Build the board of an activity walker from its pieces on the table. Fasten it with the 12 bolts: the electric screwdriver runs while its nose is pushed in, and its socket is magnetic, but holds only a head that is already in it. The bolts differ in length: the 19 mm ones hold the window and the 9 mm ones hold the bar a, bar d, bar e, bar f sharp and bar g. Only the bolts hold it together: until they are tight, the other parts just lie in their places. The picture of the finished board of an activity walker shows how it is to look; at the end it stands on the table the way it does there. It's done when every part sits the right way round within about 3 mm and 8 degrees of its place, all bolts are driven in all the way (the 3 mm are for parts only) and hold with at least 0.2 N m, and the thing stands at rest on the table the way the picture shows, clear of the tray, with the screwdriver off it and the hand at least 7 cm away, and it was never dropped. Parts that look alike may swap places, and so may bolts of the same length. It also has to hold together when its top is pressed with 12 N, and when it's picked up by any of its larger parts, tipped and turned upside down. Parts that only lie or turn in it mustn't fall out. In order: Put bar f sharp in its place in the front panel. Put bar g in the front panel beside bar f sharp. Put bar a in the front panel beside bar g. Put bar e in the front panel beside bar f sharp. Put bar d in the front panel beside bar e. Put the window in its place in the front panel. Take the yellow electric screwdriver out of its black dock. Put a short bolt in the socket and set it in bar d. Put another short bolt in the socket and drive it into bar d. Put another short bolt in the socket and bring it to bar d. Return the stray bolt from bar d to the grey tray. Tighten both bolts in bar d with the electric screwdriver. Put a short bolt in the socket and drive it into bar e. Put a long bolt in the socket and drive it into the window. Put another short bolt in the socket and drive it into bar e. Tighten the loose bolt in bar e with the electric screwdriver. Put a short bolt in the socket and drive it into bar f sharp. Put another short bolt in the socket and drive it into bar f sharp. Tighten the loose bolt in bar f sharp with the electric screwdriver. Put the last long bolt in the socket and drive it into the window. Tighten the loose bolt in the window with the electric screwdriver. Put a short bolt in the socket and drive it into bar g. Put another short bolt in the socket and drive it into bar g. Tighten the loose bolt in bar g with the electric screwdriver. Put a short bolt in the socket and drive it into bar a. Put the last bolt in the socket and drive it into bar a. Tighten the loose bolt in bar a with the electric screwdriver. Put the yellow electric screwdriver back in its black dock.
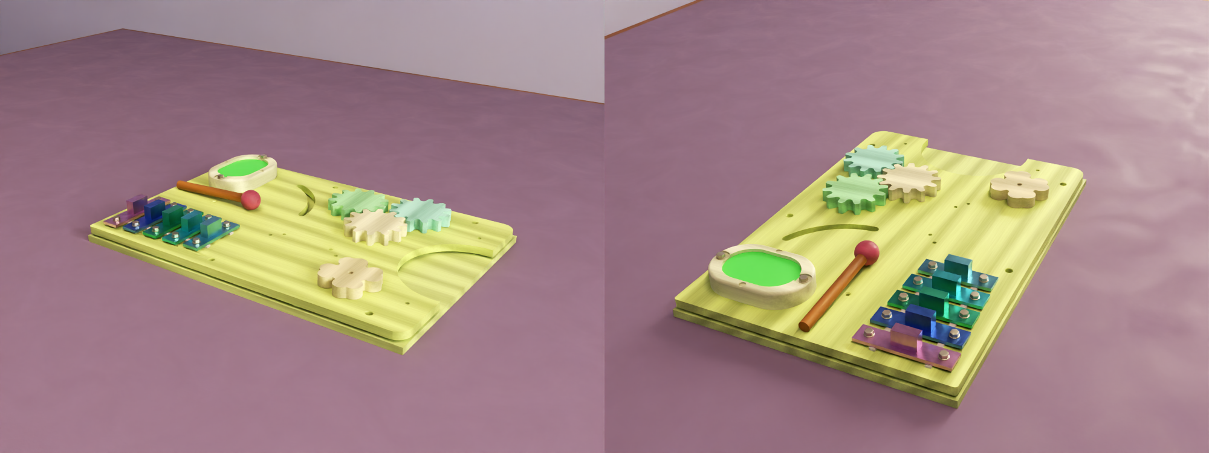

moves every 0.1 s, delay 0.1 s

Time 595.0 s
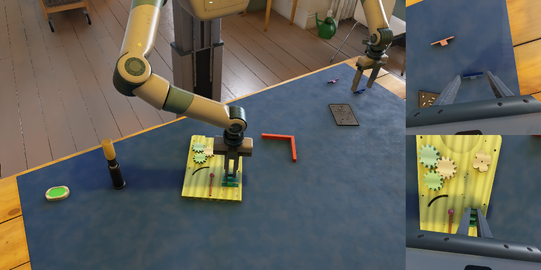C544 R524737450500600500600500490017e447633460 L690737583499600499594501533079e666617647

L498505501
L498506501
L499506500500499499500
L499506500
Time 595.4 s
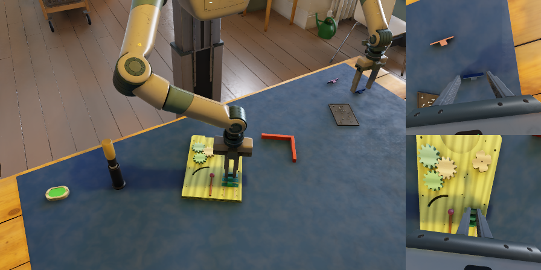C544 R524736450500600500600500490017e447633460 L690738583499600499594501533079e666618646

L499505500
L499504501
L499502501500500500500
hold
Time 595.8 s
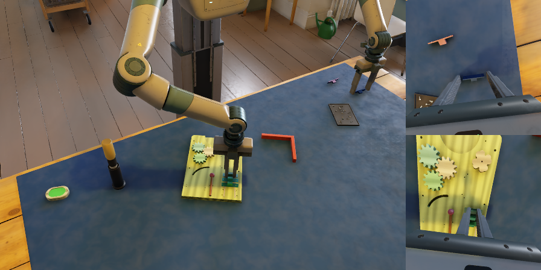C544 R524737450500600500600500490017e447633460 L690740583500600499594500534079e666620646

hold
L499499500
L499499500500500500460
L499499500500500500460
L499499500500500500460
